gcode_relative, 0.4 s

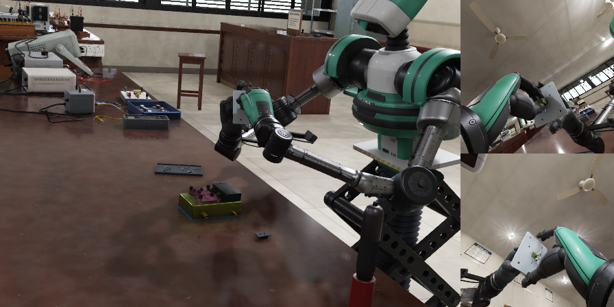R 497 -25 262, 20 94 29, -3 -29 96, 96, tips 15 -11 123, 23 104 125, 6 105 126, -10 40 66, -21 39 60. L 500 2 271, 0 -96 -26, 0 26 -96, 7, tips 15 -34 124, 23 -55 126, 6 -56 125, -10 -43 56, -22 -42 51. Base. Camera 1100 1374 540, -36 -89 -26, -93 36 8

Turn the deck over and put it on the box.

T1 G91 G1 X1.2 Y7.7 Z2.1
T2 G91 G1 X0.0 Y0.0 Z0.0 A0.0 B0.0 C0.0 S0.0
